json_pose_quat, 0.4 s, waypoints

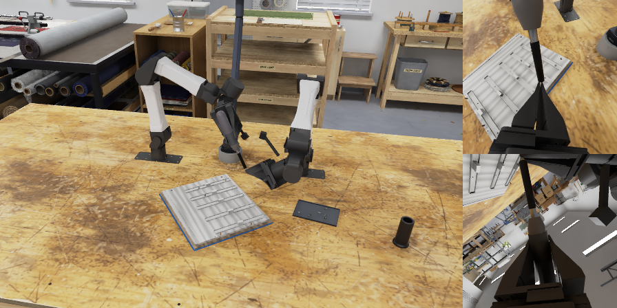R 252 46 221, 97 18 -16, -10 90 43, 31. L 264 110 110, -7 -80 -60, -90 31 -30, 2. Camera 1373 222 798, -86 -14 -49, -17 99 2
{"right": {"position": [0.252, 0.046, 0.221], "rotation": [0.615, 0.100, 0.755, 0.204], "gripper": 0.031}, "left": {"position": [0.264, 0.110, 0.110], "rotation": [0.267, 0.465, -0.764, 0.358], "gripper": 0.002}}

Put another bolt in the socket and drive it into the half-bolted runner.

{"right": {"rotation": [0.615, 0.100, 0.756, 0.202], "gripper": 0.027}, "left": {"position": [0.262, 0.111, 0.109], "rotation": [0.307, 0.526, -0.726, 0.319]}}
